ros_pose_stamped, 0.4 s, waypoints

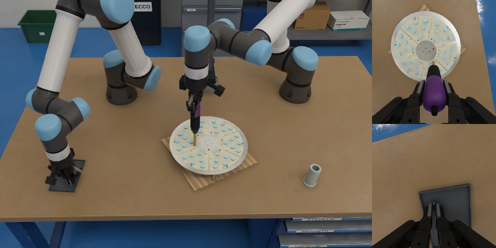R 573 -548 29, 0 0 -100, -25 -97 0, 6. L 438 -85 254, 1 1 -100, 94 -35 1, 35. Camera 1305 -138 1034, -71 2 -70, 2 100 0
right_pose: {position: {x: 0.5730, y: -0.5485, z: 0.0290}, orientation: {x: 0.992, y: -0.124, z: 0.001, w: 0.002}}
right_gripper: {position: 0.0058}
left_pose: {position: {x: 0.4380, y: -0.0850, z: 0.2535}, orientation: {x: -0.821, y: -0.571, z: -0.007, w: 0.001}}
left_gripper: {position: 0.0349}

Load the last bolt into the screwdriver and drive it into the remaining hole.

right_pose: {position: {x: 0.5743, y: -0.5495, z: 0.0284}, orientation: {x: 0.992, y: -0.124, z: 0.001, w: 0.002}}
right_gripper: {position: 0.0079}
left_pose: {position: {x: 0.4380, y: -0.0850, z: 0.2547}, orientation: {x: -0.821, y: -0.571, z: -0.007, w: 0.001}}
left_gripper: {position: 0.0252}
